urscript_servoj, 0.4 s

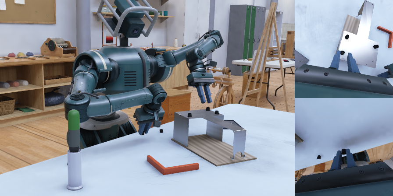R joints 67 49 -73 123 -71 93 -88, 268 -129 43, -49 23 -84, -33 -94 -6, 16. L joints 126 43 -113 131 -99 59 -107, 421 96 162, 49 -23 -84, -34 -94 6, 23. Torso joints 254. Base. Camera 1180 -1194 465, -63 75 -20, 76 65 2
servoj([1.1621, 0.8585, -1.2825, 2.1411, -1.2421, 1.6174, -1.5373]) # right
rq_move(219) # right
servoj([2.1966, 0.7565, -1.9740, 2.2818, -1.7281, 1.0360, -1.8741]) # left
rq_move(203) # left
set_torso([0.254])
set_base([0.000, 0.000, 0.0000])

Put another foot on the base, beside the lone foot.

servoj([1.1299, 0.9870, -1.1406, 2.1604, -1.0909, 1.4924, -1.7477]) # right
rq_move(230) # right
servoj([2.1405, 0.9067, -1.8882, 2.2831, -1.6186, 0.8514, -1.9062]) # left
rq_move(192) # left
set_torso([0.257])
